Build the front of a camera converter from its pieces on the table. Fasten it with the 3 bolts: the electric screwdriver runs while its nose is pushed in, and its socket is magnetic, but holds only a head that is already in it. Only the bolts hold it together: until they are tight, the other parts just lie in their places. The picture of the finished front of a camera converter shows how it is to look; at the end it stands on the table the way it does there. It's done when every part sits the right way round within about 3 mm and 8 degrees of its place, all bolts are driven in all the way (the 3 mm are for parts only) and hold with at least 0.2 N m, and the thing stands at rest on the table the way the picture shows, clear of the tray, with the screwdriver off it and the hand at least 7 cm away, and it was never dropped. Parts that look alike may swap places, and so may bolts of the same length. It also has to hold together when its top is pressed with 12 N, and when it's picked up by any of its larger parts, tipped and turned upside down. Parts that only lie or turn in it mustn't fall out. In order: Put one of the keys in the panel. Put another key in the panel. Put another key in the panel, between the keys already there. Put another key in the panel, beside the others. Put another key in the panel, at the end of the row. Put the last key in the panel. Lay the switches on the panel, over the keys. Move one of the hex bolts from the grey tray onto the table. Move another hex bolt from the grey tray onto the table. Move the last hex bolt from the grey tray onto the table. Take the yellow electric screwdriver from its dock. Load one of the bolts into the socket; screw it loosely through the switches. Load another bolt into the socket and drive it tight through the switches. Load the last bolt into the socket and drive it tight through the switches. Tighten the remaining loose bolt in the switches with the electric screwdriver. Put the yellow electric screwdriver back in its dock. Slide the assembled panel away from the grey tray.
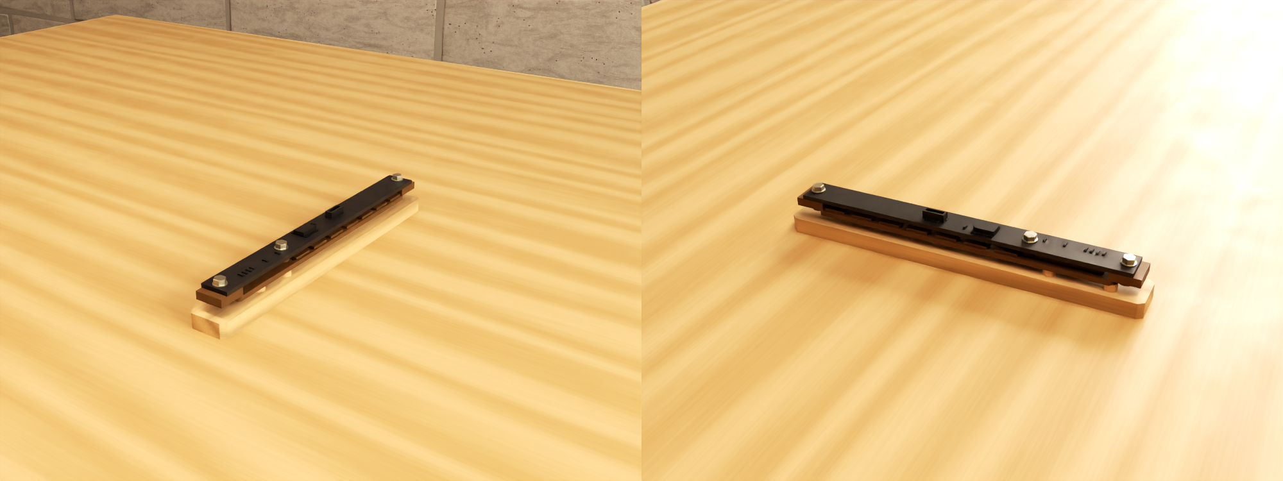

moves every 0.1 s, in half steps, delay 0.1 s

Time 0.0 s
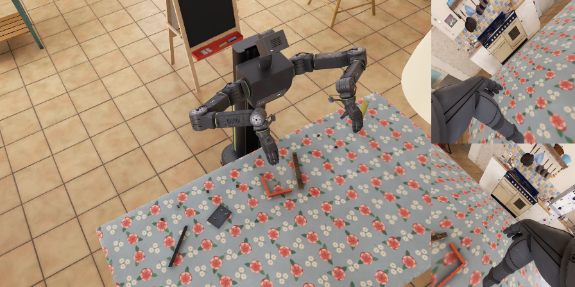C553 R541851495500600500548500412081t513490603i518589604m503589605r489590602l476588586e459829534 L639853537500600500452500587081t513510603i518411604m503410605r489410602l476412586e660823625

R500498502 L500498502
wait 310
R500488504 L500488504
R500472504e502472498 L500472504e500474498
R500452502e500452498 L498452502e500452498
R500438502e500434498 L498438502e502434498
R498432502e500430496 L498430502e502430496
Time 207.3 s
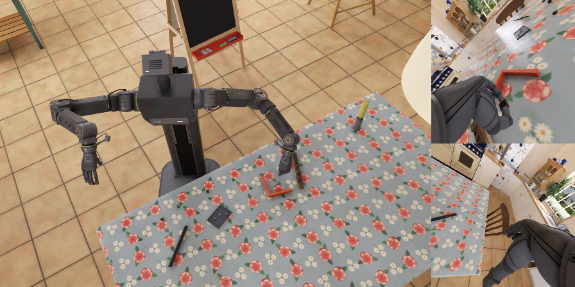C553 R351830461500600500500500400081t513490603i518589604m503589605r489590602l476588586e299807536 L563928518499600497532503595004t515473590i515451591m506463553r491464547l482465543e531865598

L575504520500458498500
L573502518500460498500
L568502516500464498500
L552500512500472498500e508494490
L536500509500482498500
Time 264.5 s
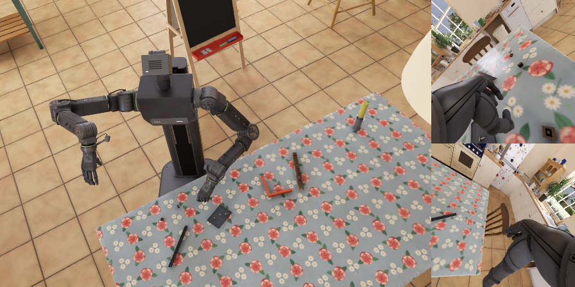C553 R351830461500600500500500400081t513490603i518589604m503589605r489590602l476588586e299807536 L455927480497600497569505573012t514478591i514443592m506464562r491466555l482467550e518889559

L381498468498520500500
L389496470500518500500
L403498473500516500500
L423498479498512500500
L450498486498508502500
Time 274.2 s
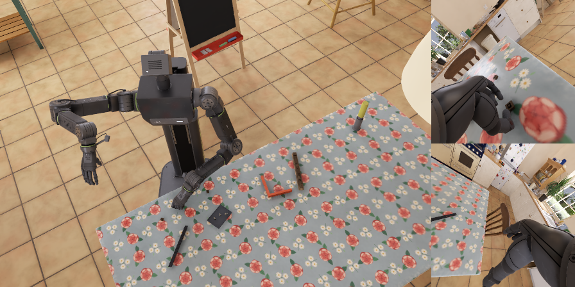C553 R350830462500600500500500400081t513490603i518589604m503589605r489590602l476588586e299807536 L424936476497600498578504562012t514478591i514443592m506464562r491466555l482467550e495899545

L500520504
L502518502
L502514502
hold
hold
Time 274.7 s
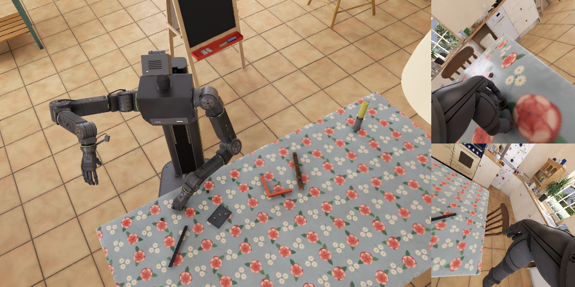C553 R350830462500600500500500400081t513490603i518589604m503589605r489590602l476588586e299807536 L424939476498600498578503562012t514478590i514443592m506464562r491466555l482467550e494900546

hold
Li500501500
hold
hold
hold
hold
Lt501500501
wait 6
Li500500501
hold
hold
hold
Li500499500
L502504500t501497500i500503500
Lt501495500i501505500
L500504500
Li501505500
Lt500498500i500505500
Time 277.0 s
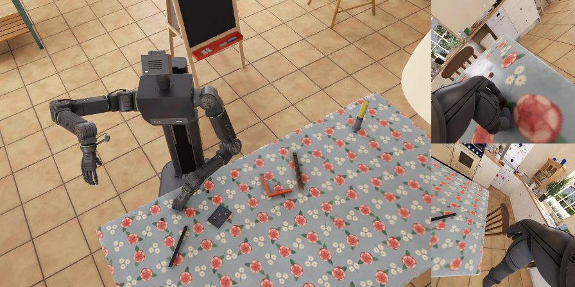C553 R350830462500600500500500400081t513490603i518589604m503589605r489590602l476588586e299807536 L424939476498600498578503562007t515475590i515448591m506464562r491466555l482467550e494900545

L502504502t500501500i500503500
Lt500500499i500501499
Lt500497498i500503498m500500498r500500498l501500498
Lm500500497
Lt500496499i500504499r500500498
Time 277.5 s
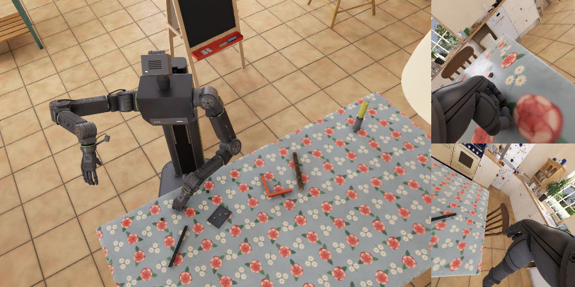C553 R350830461500600500500500400081t513490603i518589604m503589605r489590602l476588586e299807536 L424940476498600498578503562004t515474589i515450590m506464561r491466554l482467549e494900545

Lm500500497r500500498l500500498
Lm500500497r500500498
Li501505499r500500498l500500498
Lm500500497r500500498l501499498
Lr500500498
L502494502m500500498r500500498l500499498
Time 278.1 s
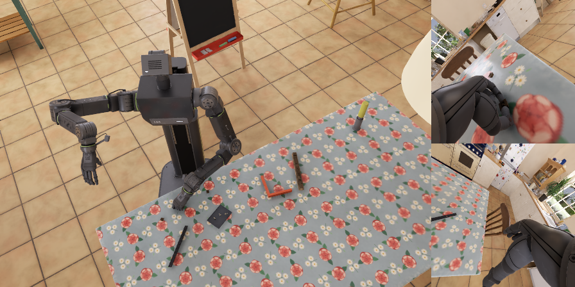C553 R350830462500600500500500400081t513490603i518589604m503589605r489590602l476588586e299807536 L424940476498600498578503562004t515474589i515450591m506464556r492466551l482466546e494900545

L502478502t500496499m500499498r500499498
L504452502r500499498l500500498
L508426504r500499498l500499499
L524420507500498500500m500499499
L550432512500492500500r500499499e534488509
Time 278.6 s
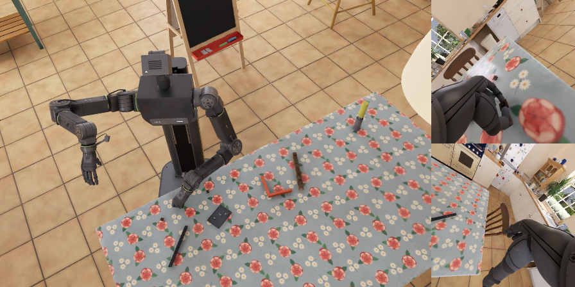C553 R350830461500600500500500400081t513490603i518589604m503589605r489590602l476588586e299807536 L424933476498600498578503562005t514474590i516451592m506463553r492465548l482465543e495899544

L573452518500486500500
L589470523500484500500
L597482525500484500500t501496499
L599488525500484500500
L599490525500484500500t501494499i501506498
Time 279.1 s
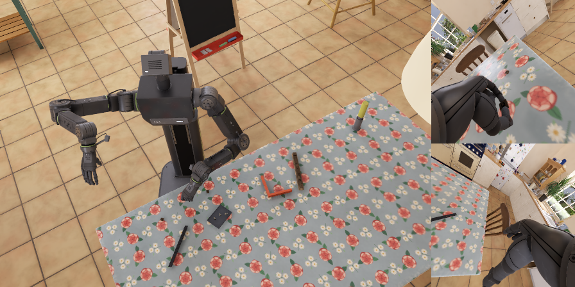C553 R350830462500600500500500400081t513490603i518589604m503589605r489590602l476588586e299807536 L440922479498600497572504569005t514474590i516451592m506462552r492464547l482465543e506895550

L599490527500484500500t501494498
L599490527500482500500
L599490525500482500500
L597488525502484498500
L597486523502484498500e552448552
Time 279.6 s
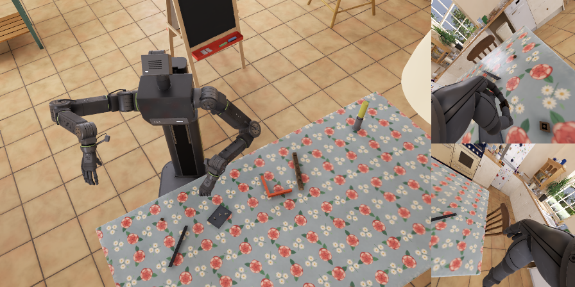C553 R351830461500600500500500400081t513490603i518589604m503589605r489590602l476588586e299807536 L462920485497600496563504578005t515474590i516451592m506462552r492464547l482465543e522886563

L597486525500484498500
L601488525500482500500
L603492527500482500500i501506497
L601494525500482500500
L599498525500484498500e518454555
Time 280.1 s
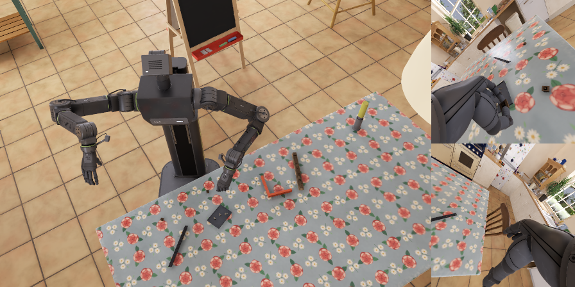C553 R351830461500600500500500400081t513490603i518589604m503589605r489590602l476588586e299807536 L484917490498600497552504585004t515473590i516451592m506462552r492464547l482465543e533873576

L599498525500484498500t501495498
L601500527500482498500
L601502527500482498500
L601506527500482498500
L601510525502482498500
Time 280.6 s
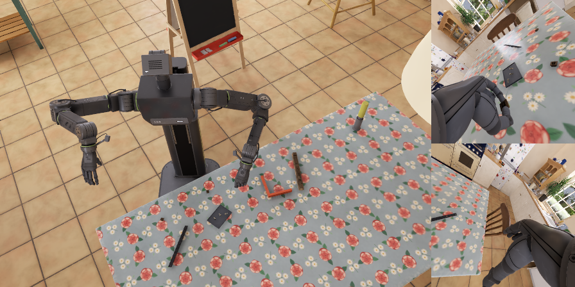C553 R351830461500600500500500400081t513490603i518589604m503589605r489590602l476588586e299807536 L506917495498600496541504591004t515474590i516451592m506462552r492464547l482465543e535865589

L601512525502482500500
L601512525500482498500
L601512527500482498500
L601512527500482498500
L601516527500482500500
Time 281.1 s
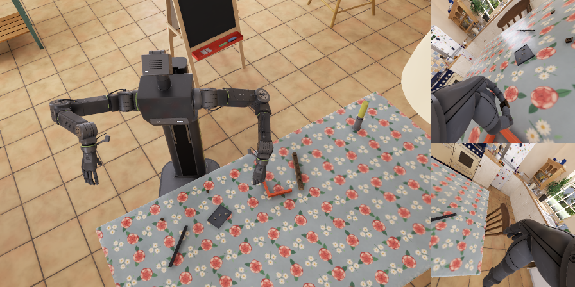C553 R351830461500600500500500400081t513490603i518589604m503589605r489590602l476588586e299807536 L528919500499600496528504596004t515474590i516451592m506462552r492464547l482465543e533863596

L599518527500484500500
L595520525500484498500
L593520527500484498500
L593520527500482498500
L593520527500482498500i500506496
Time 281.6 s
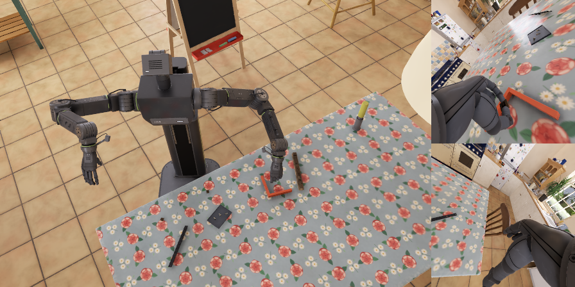C553 R351830461500600500500500400081t513490603i518589604m503589605r489590602l476588586e299807536 L550923505499600496516504599004t515474590i516451592m506462552r492464547l482465543e532865597

L595520527500482498500
L595518527500482498500e509502476
L595518525500482500500i501505497
L593516525500484498500
L581514523500486498500
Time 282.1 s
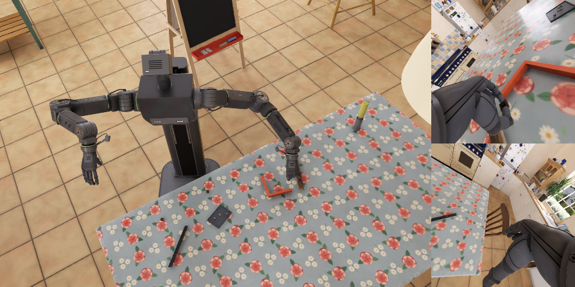C553 R351830461500600500500500400081t513490603i518589604m503589605r489590602l476588586e299807536 L572927510499600496503504600005t515474590i515451592m506462552r492464547l482465543e533866593

L561510518502488498500
L544508511
L528506507500494498500
L516502505
L506500504
